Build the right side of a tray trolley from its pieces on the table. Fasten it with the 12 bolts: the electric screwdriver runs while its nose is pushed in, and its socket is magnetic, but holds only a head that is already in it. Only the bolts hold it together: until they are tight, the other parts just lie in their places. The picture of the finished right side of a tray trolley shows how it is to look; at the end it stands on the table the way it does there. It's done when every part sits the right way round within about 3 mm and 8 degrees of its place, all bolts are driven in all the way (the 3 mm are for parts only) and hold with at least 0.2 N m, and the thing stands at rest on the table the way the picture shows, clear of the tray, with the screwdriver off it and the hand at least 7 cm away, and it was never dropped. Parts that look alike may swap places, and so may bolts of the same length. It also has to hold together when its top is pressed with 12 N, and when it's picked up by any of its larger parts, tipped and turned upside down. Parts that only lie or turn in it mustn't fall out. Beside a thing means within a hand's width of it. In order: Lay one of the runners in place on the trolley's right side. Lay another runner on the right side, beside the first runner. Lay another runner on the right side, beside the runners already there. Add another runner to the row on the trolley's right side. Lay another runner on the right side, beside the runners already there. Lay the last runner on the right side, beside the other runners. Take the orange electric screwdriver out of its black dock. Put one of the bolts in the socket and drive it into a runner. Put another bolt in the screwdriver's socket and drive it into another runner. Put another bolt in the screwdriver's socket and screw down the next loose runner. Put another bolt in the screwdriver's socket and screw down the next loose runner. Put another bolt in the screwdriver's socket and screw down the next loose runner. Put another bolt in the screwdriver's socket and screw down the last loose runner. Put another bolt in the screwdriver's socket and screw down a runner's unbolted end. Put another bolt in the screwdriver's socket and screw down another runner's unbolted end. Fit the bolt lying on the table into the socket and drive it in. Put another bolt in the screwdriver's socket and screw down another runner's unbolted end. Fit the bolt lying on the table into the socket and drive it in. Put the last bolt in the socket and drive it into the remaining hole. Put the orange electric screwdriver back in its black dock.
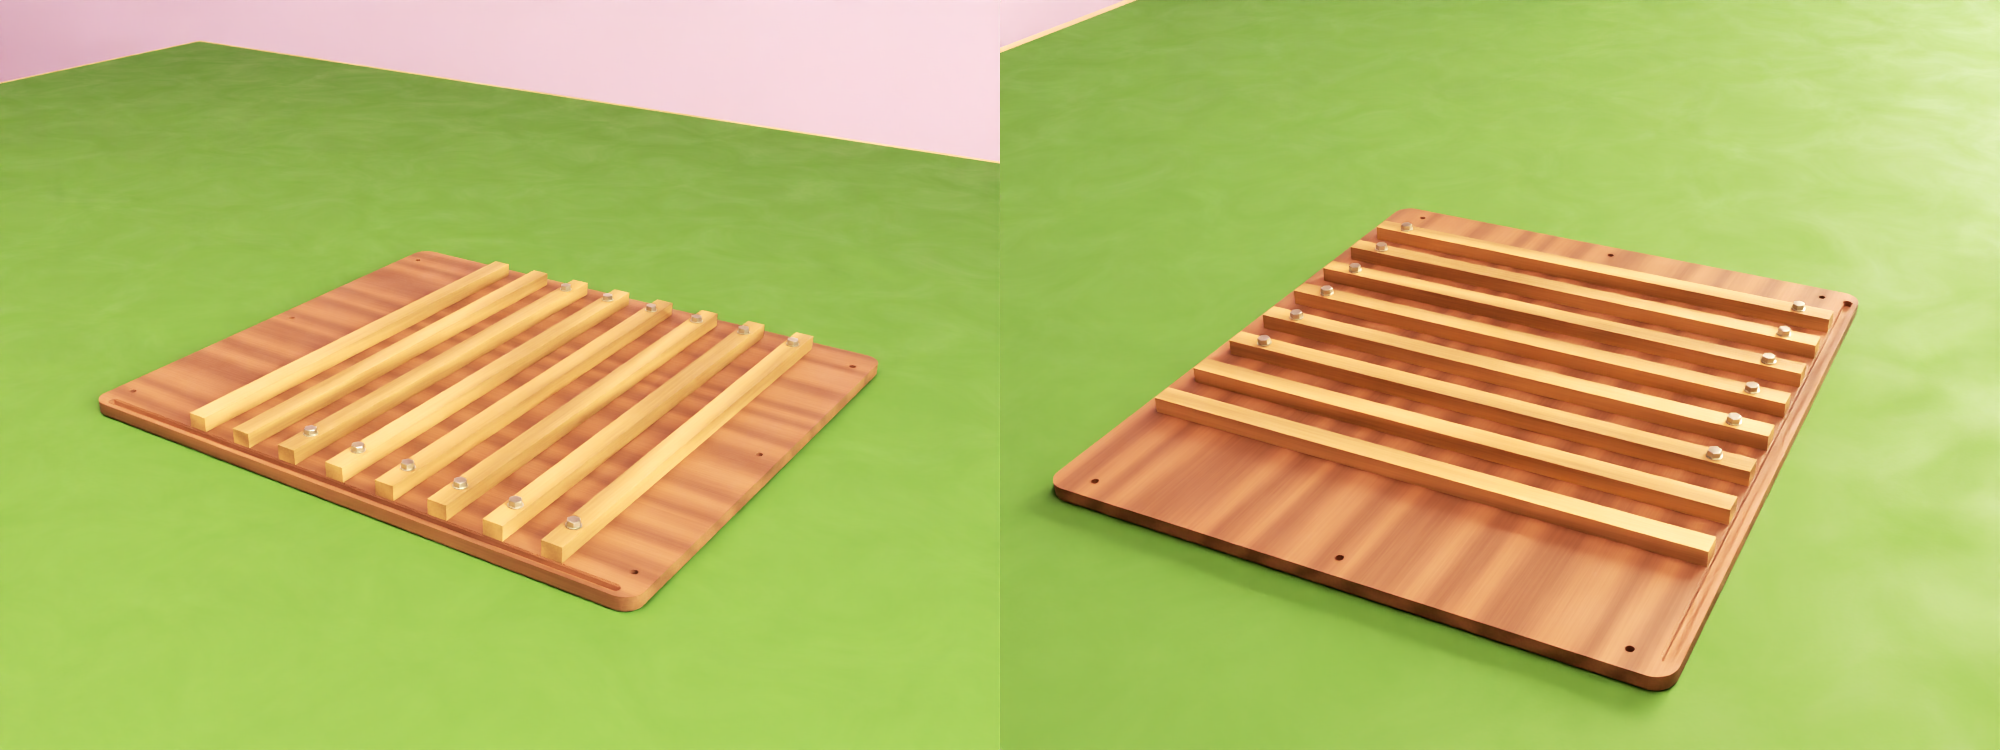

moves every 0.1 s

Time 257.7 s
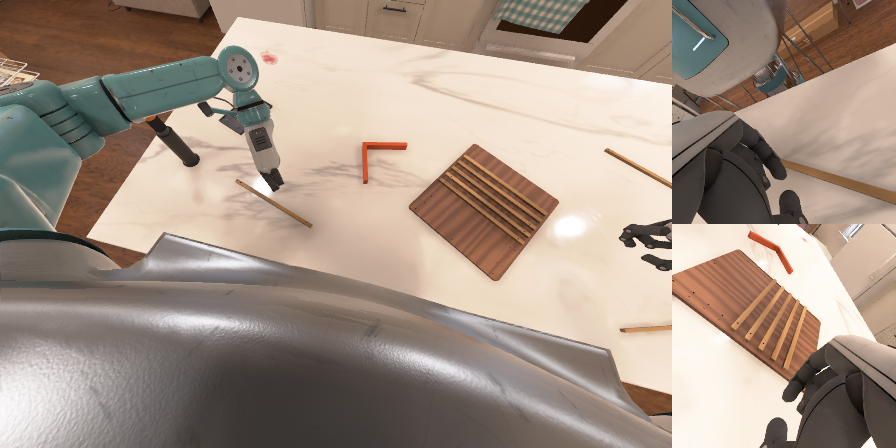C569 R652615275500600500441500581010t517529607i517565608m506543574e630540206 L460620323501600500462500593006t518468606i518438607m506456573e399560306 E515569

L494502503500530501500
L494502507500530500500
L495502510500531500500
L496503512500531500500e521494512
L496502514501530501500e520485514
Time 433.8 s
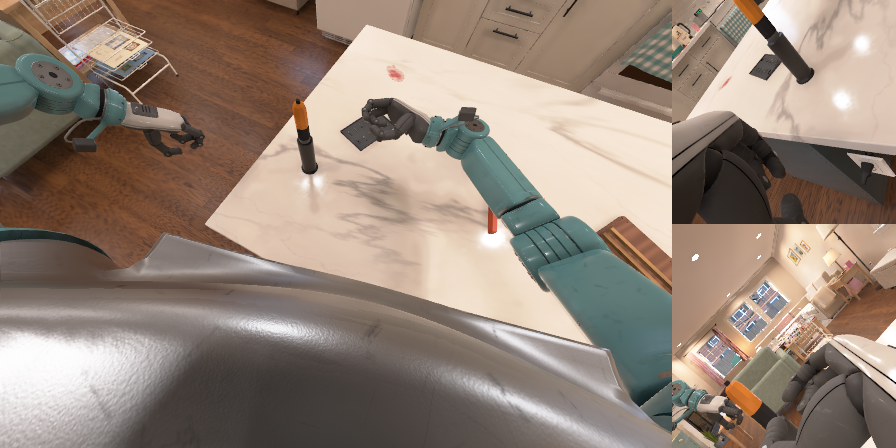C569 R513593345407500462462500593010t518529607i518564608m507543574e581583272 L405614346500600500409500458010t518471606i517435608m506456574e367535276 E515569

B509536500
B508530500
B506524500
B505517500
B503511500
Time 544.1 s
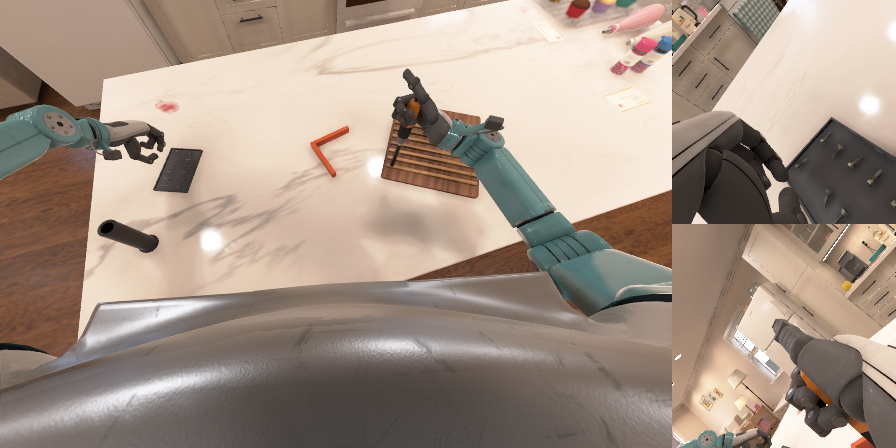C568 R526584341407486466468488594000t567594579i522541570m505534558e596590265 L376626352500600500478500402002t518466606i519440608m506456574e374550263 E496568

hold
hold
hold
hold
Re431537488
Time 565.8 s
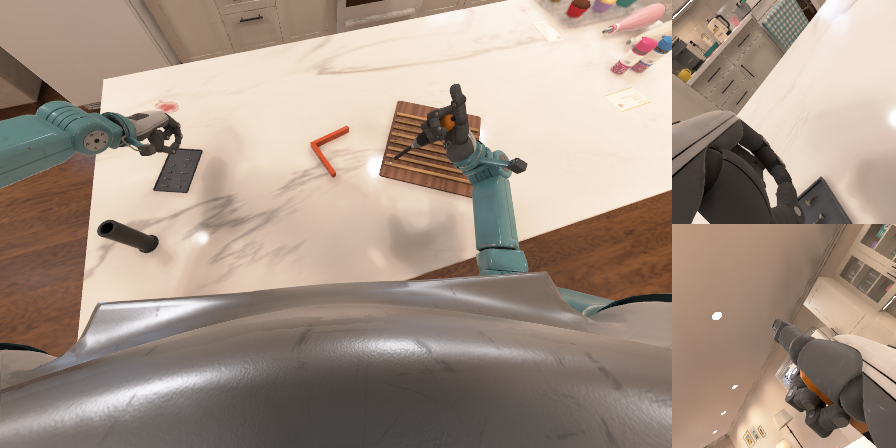C568 R538577324412476460475453584000t567594579i522540569m505534557e576603253 L395618354501599511492511401000t518460606i519448608m507455563e372545261 E496568

L523487490500488500500t500495497
L524489490500488500500
L524490490500489500500
L524492489500489500500
L525494489500488500500
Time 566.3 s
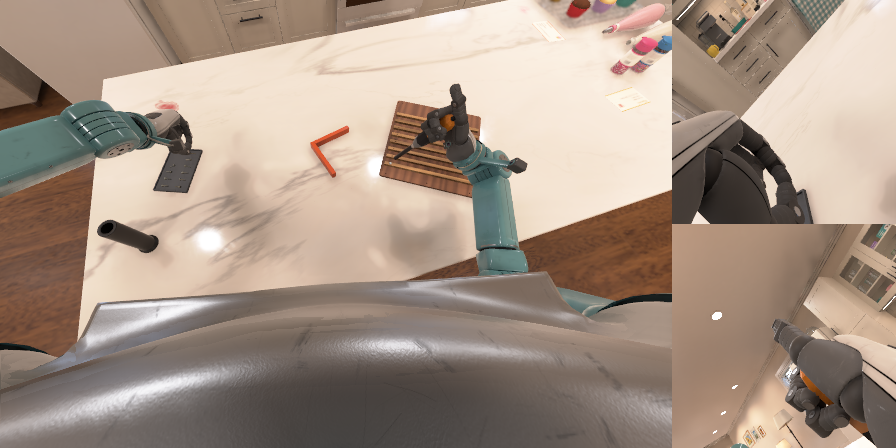C568 R538577324412476460475453584000t567594579i522540569m505534557e576603253 L407613348498599512513512402000t518460606i519448608m507455563e372547259 E496568

L526497488500488500500e506504510
L526499488500488500500
L527501489500488500500
L527503488500488500500
L526505488500488500500
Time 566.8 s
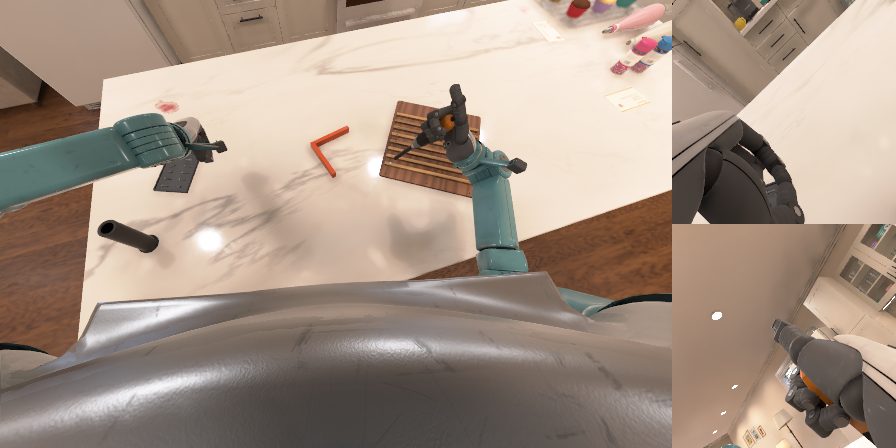C568 R538578324412476460475453584000t567594579i522540569m505534557e576603253 L421613341496599512535513407000t518460606i519448608m507455563e376551266 E496568

L525507489500488500500
L524509489500489500500
L524512489499489500500e519514518
L523513490499489500500
L522515490500490500500
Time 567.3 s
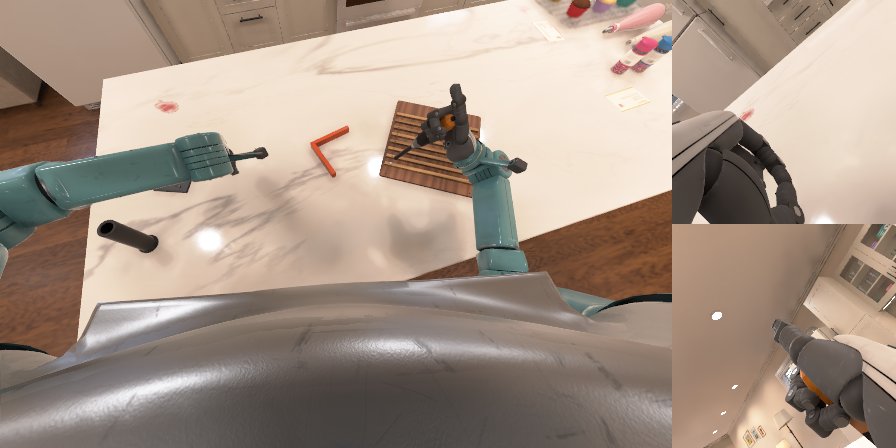C568 R538577324412476460475453584000t567594579i522540569m505534557e576603253 L433618336494599510553512416000t518460606i519448608m507455563e386559274 E496568

L522516489500490500500
L522516489500490500500
L522516490500490500500
L521516490500490501500
L518517492499491501500e524514508
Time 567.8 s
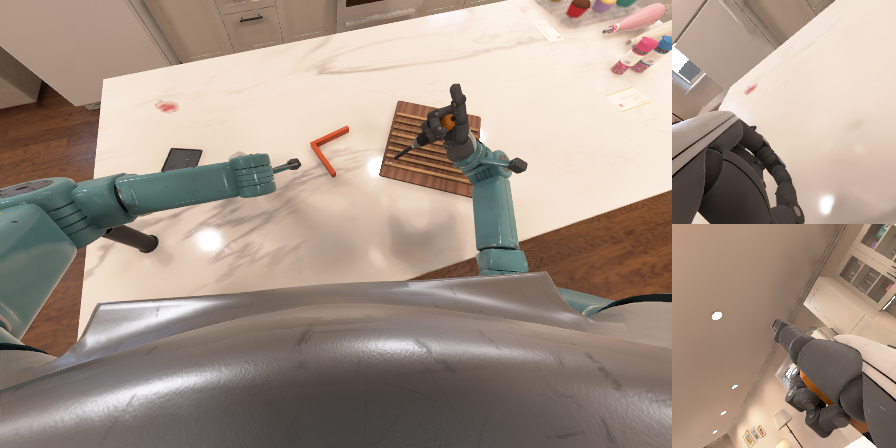C568 R538577324412476460475453584000t567594579i522540569m505534557e576603253 L445626330492599509567512427000t518460606i519448608m507455563e399570280 E496568

L515517493499493500500
L511516495500495500500
L506514497500497500500
L503512499
L502509499
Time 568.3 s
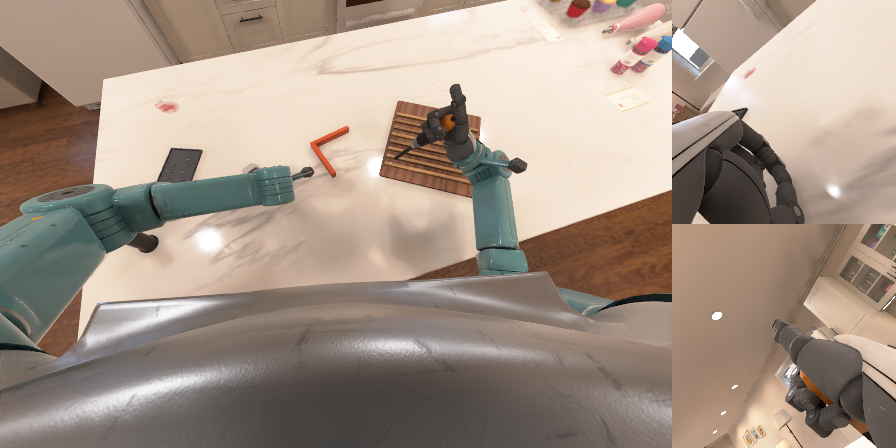C568 R538578324412476460475453584000t567594579i522540569m505534557e576603253 L450635328491599508573512433000t518460606i519448608m507455563e406575280 E496568

L500506499
L500503500
L500502500
hold
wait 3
L500500500500499500500
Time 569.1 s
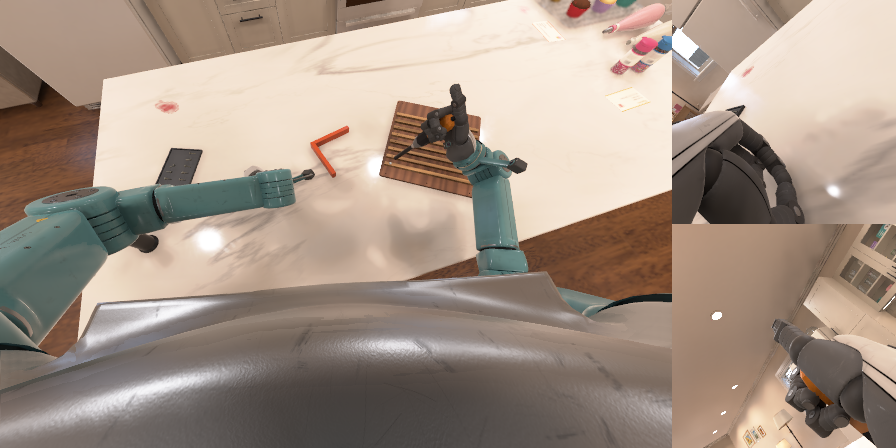C568 R538578324412476460475453584000t567594579i522540569m505534557e576603253 L450637328491599508573512433000t518460606i519448608m507455563e407576280 E496568

hold
hold
Lt500497498i500503498
Lt500499500i500501500
Lt500501500i500499500
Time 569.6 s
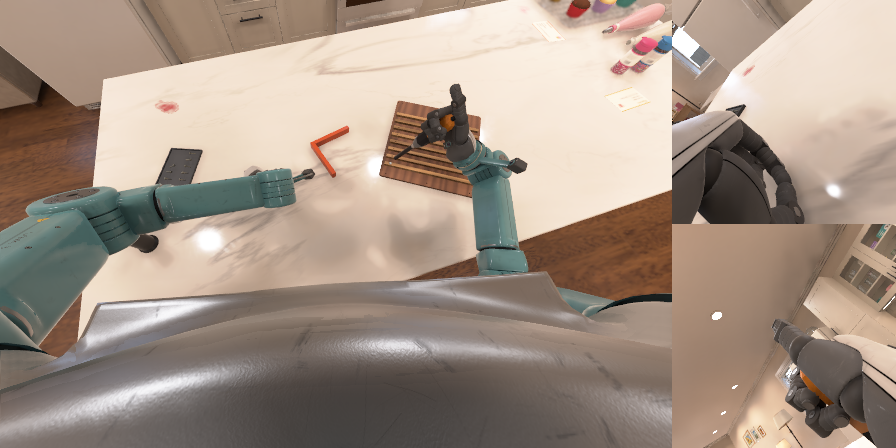C568 R538578324412476460475453584000t567594579i522540569m505534557e576603253 L450637328491599508574512434000t518460606i519448608m507455563e407576280 E496568

Lt500502500i500498500
Lt500503500i500497500
Lt500502500i500496500m500501503
Lt500502500i499496500m500501507
Lm500502507
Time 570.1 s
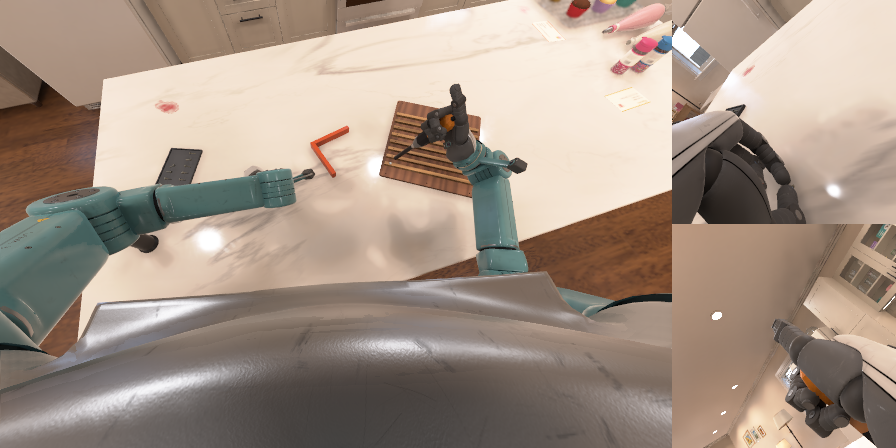C568 R538578324412476460475453584000t567594579i522540569m505534557e576603253 L450637328491599508574512434000t518463606i519444608m507456566e407576280 E496568

L500498500m500500506
L500495500i500499500m500500502
L498491500500500499500t500501501i500499500m500500502
L495485499497500497500m499500502
L492481498495500495500t500502500i500499500e484487501
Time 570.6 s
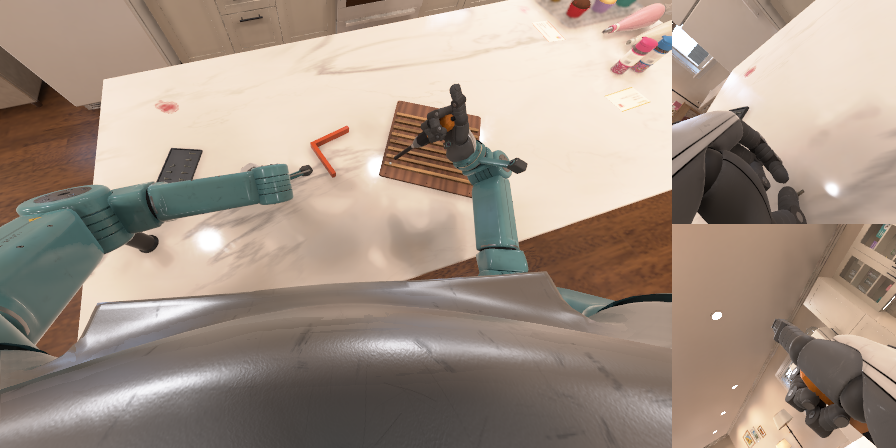C568 R538578324412476460475453584000t567594579i522540569m505534557e576603253 L449633327493600506574509433000t517465606i518441608m507457572e405575280 E496568

L492480498495500494500t500501500i500499500m500500502
L494484498496500495500
L497491499497500497500
L499498499m500499501
hold
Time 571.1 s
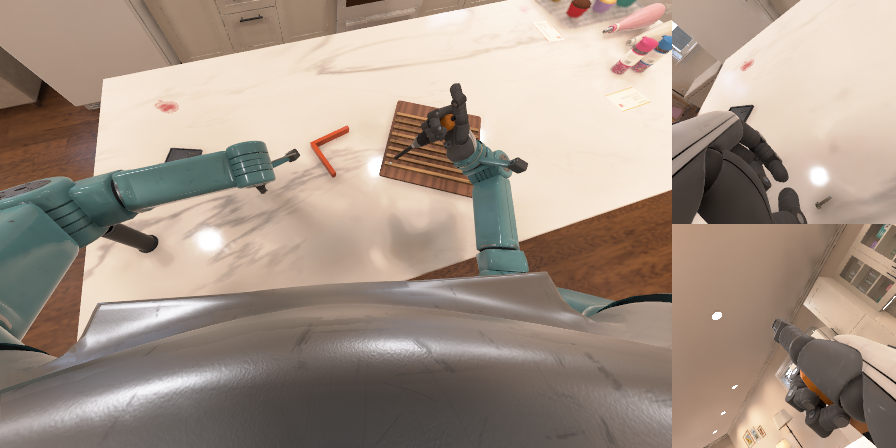C568 R538577324412476460475453585000t567594579i522540569m505534557e576603253 L447626326500600500574500433002t517466606i518440608m507457574e399570280 E496568

hold
hold
L500500500
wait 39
L500500501500502500500
L500500502500505500500
L501500505500510500500
L502500508500516500500
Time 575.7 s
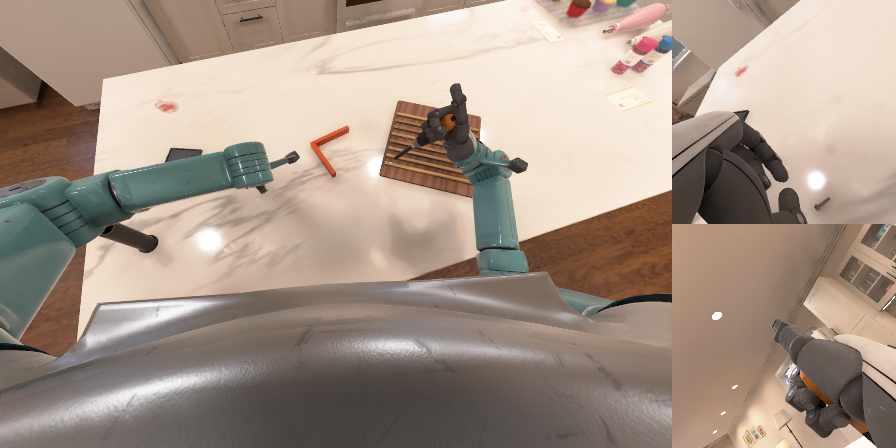C568 R538577324412476460475453584000t567594579i522540569m505534557e576603253 L447626327500600500569500427002t517466606i518440608m507456574e398569279 E496568

L503500510500522500500
L503500512500528500500e484485496
L504500513500531499500
L504499513500532499500
L503499512500532499500
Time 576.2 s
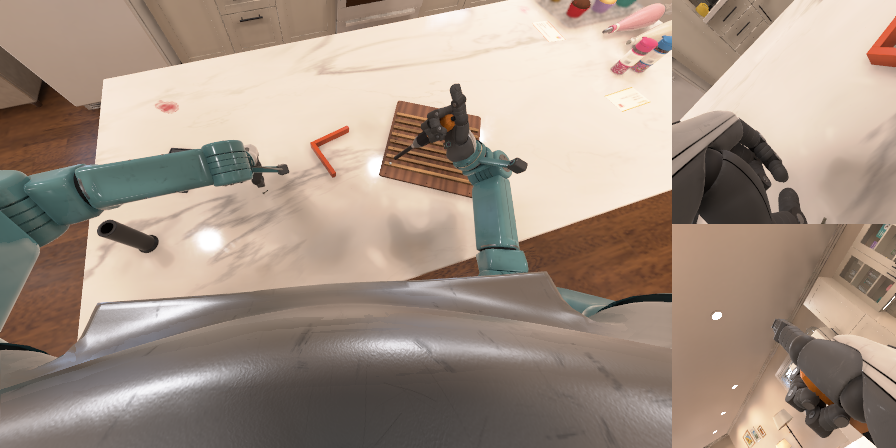C568 R538577324412476460475453584000t567594579i522540569m505534557e576603253 L449626334499600500525500403002t517466606i518440608m507456574e391563277 E496568

L503500511500533499500e486484495
L503500510501533499500
L503500508500532500500
L503500507500532500500
L503499506500532499500
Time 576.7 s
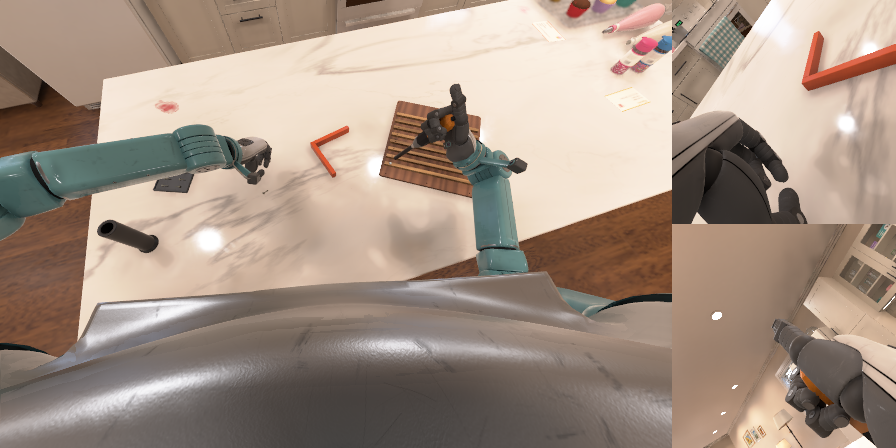C568 R538577324412476460475453584000t567594579i522540569m505534557e576603253 L451627339499600500465500406002t517466606i518440608m507456574e385555276 E496568

L503500503500532499500e499479508
L502500502500531500500
L502499502500530500500
L502499500500529500500
L502500499500529500500
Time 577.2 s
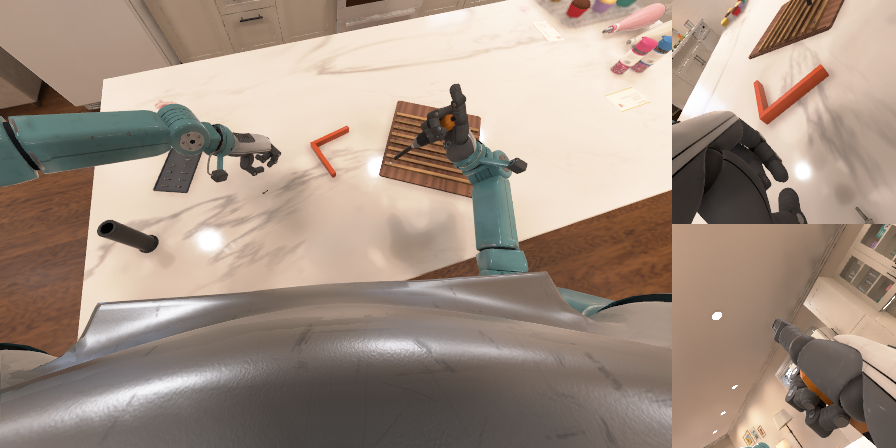C568 R538577324412476460475453584000t567594579i522540569m505534557e576603253 L452626340499600500420499440002t517466606i518440608m507456574e387546281 E496568

L503500496499530500500
L503500494499532499500
L503500493500533499500
L503500492500533500500
L503500491500533500500
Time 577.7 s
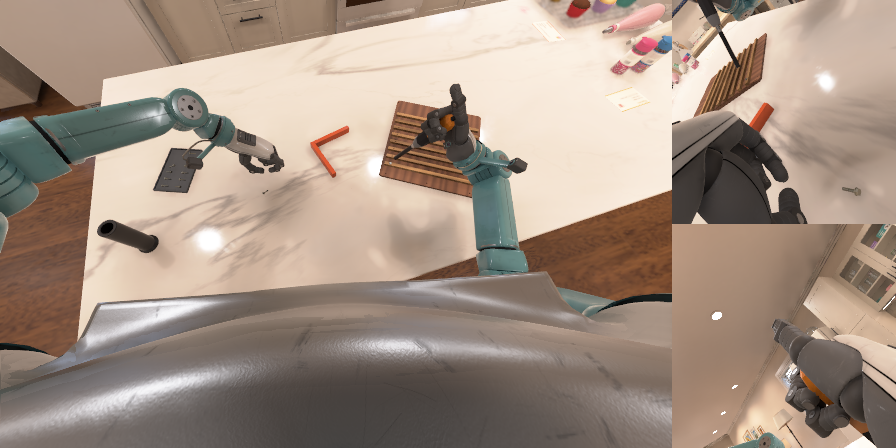C568 R538577324412476460475453584000t567594579i522540569m505534557e576603253 L453626338500600500401500488002t517466606i518440608m507456574e392552284 E496568

L502500490500533500500
L501500489500532500500e518501513
L501500489500531500500
L501500491500528500500
L502500491500524501500
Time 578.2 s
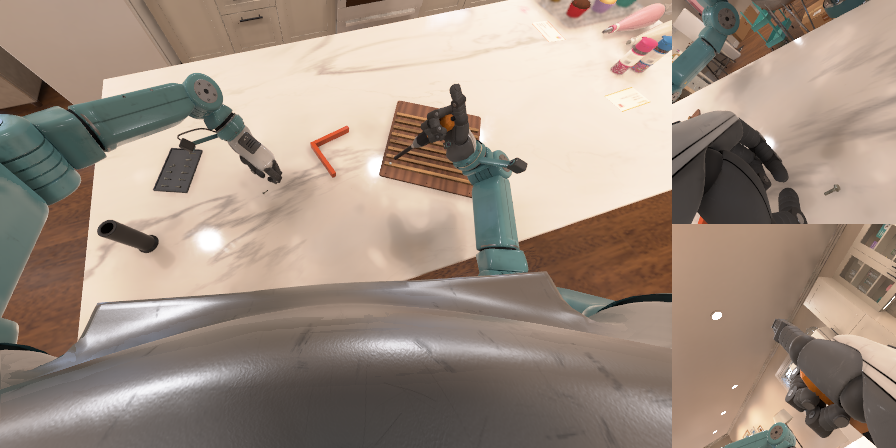C568 R538578324412476460475453584000t567594579i522540569m505534557e576603253 L454626332500600500414500550002t517466606i518440608m507456574e402554290 E496568

L501500493500517501500
L500500496500510500500
L500501498500504500500
hold
L500500500
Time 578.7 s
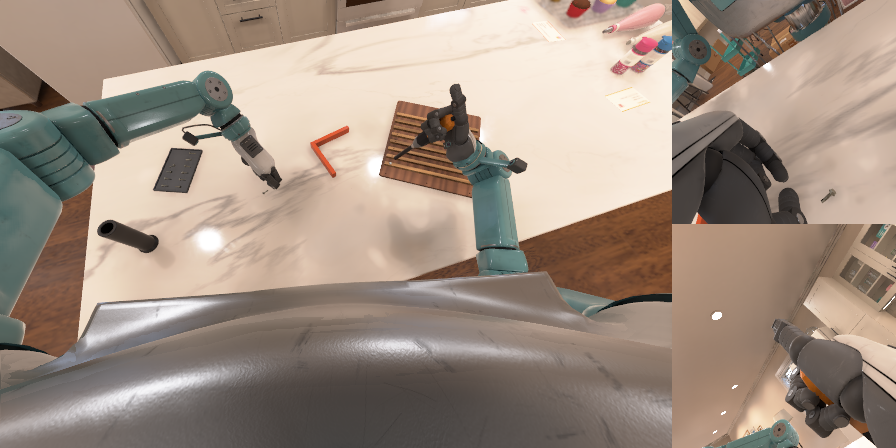C568 R538577324412476460475453584000t567594579i522540569m505534557e576603253 L454627330500600500424500565002t517466606i518440608m507456574e405554292 E496568

hold
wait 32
L499502499499501500500
L496506498499502499500i500501500
L493512496498502497500t500499499i500502499
L490517495497502496500t500496498i500504498m500500498
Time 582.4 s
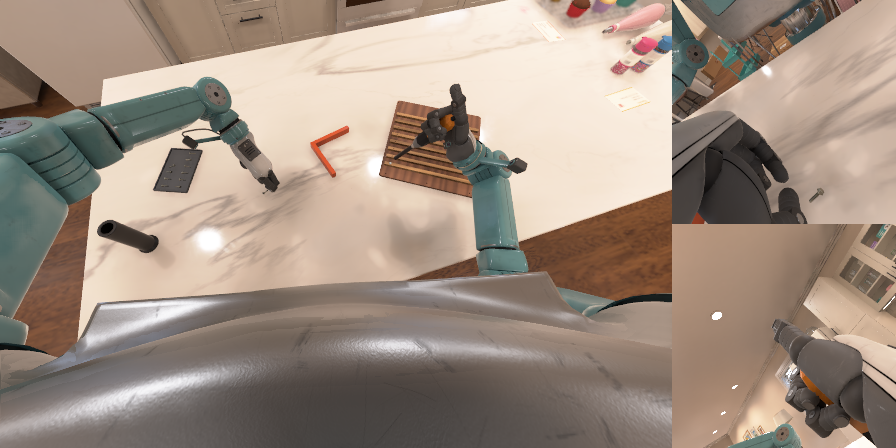C568 R538578324412476460475453584000t567594579i522540569m505534557e576603253 L453629329502600499425502566002t517466606i518441608m507456574e405556291 E496568

L492517496497503497500t501494497i501505497m500500497
L495514498m500500497
L498511499t500502502i500498502m500500502
L499509499500500500500m500500502
L500507500
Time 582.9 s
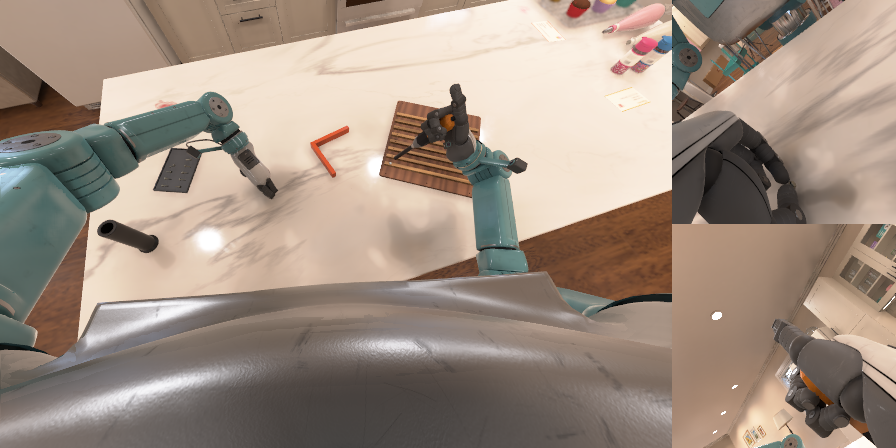C568 R538577324412476460475453584000t567594579i522540569m505534557e576603253 L450637327505600495427507568000t518463606i519442608m507456574e408561291 E496568

L500505500
hold
L500502500
Li499500500
hold
Li499499500
hold
hold
Lt499502501
hold
hold
Lt499502502
hold
hold
Lt499502502
hold
hold
Lt498503502
hold
hold
hold
hold
hold
hold
Lt499503503
hold
hold
hold
Lt499504502
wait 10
Lt500497501i501505500
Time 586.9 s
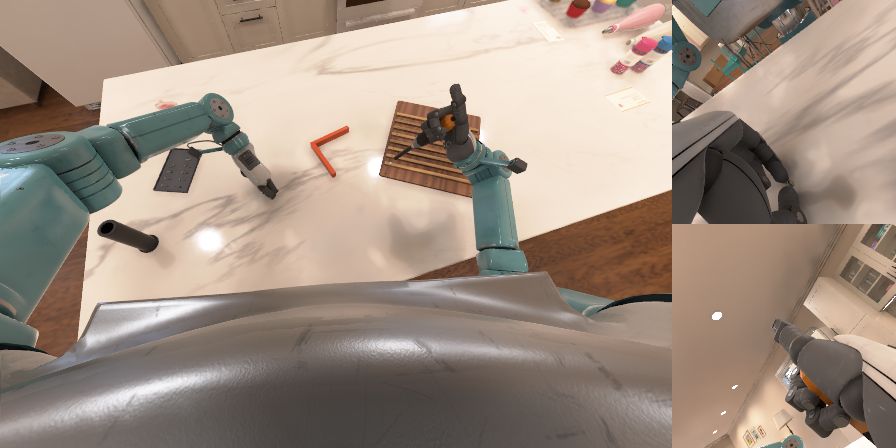C568 R538577324412476460475453584000t567594579i522540569m505534557e576603254 L451637327505600496427506568001t518464606i518441608m507456574e409561291 E496568

Lt500497500
Lt500497500i501505500
Lt500498500i501505500
hold
Lt500502499i500501499
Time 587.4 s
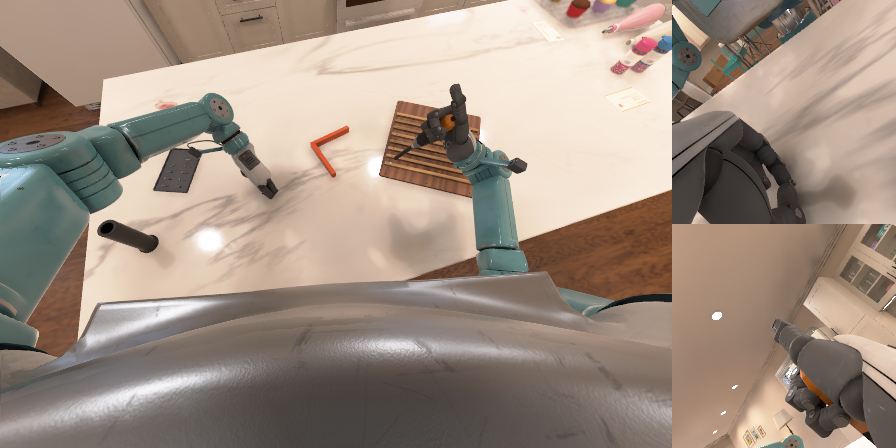C568 R538577324412476460475453584000t567594579i522540569m505534557e576603253 L450637328505600496427506568000t518462606i519447608m507456574e409561291 E496568

Lt500500498i500502498m500500498
Lt500499498m500500497
Lt500497499i500502499m500500497
Lm500500497
Lm500500497
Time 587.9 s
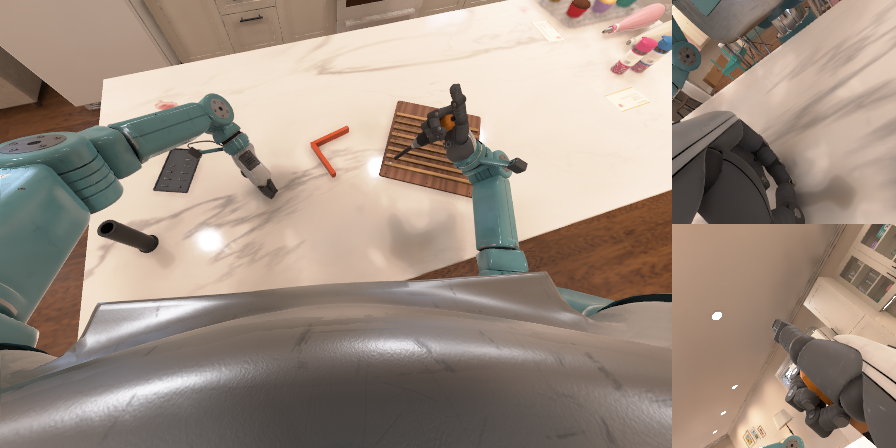C568 R538577324412476460475453584000t567594579i522540569m505534557e576603253 L450637327505600495427507568000t517461605i519448607m507456571e409561291 E496568

L500499500m500500497e499496502
L500496500
L500492500
L500487500t501498500i501503499
L500484500t501497499m500500498
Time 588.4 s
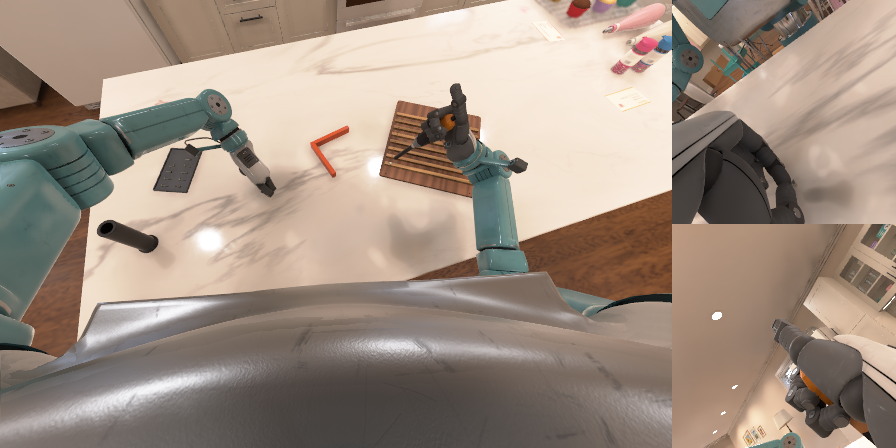C568 R538577324412476460475453584000t567594579i522540569m505534557e576603253 L450634327505600496427506568000t518461605i519448607m507456568e407559291 E496568

L500483500i501504498
L500486500t501495498i501505498m500500497
L500491500
Lm500499498
Li500505497m500499498
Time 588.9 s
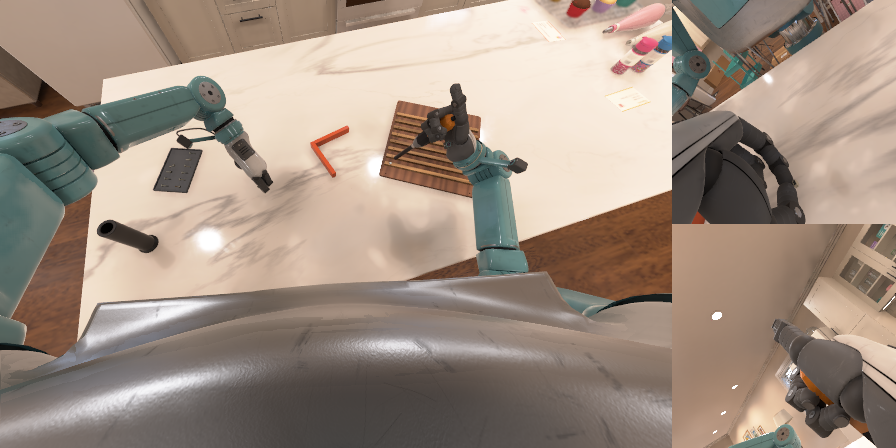C568 R538577324412476460475453584000t567594579i522540569m505534557e576603253 L451628327505600496427506568000t518461606i521449608m507456564e404556291 E496568

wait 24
Lt501494497
hold
hold
hold
hold
hold
hold
Lt502495497
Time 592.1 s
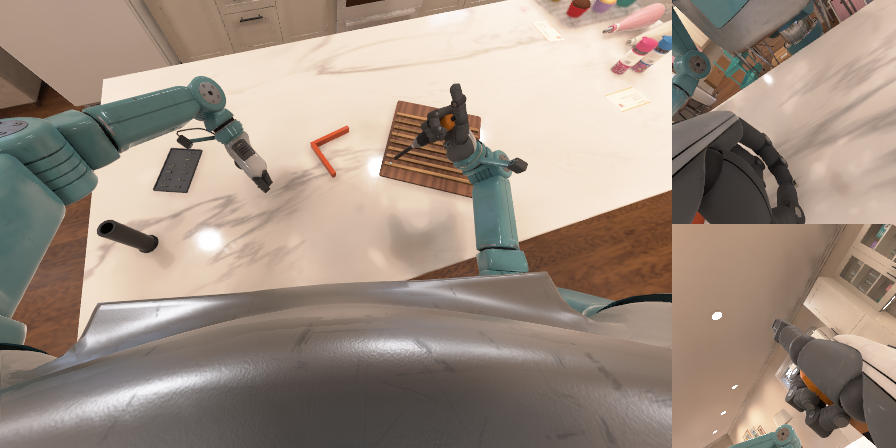C568 R538577324412476460475453584000t567594579i522540569m505534557e576603253 L451628327505600496427506568000t518461606i520449608m507455563e404556291 E496568

hold
hold
hold
hold
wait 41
R499499499501500499500 L500500499
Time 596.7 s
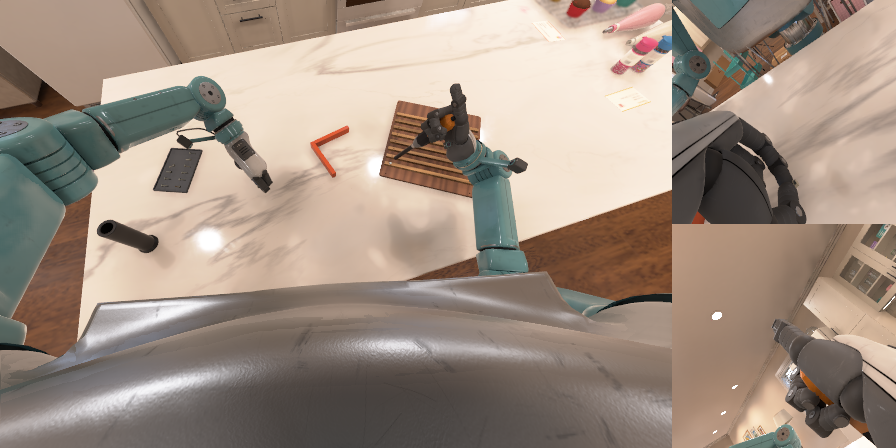C568 R538577324412476460475453584000t567594579i522540569m505534557e576603253 L451628327505600496427506568000t519461606i520449608m507455563e404556291 E496568

R496496496502500499500 L500499496500499500500
R492491492504499499500 L500499492499497501500
R486485486506497498500 L499499487499495501500
R480479480509496496500 L499499482498493502500
R474474475511495495500 L499499477498490502500e477494486
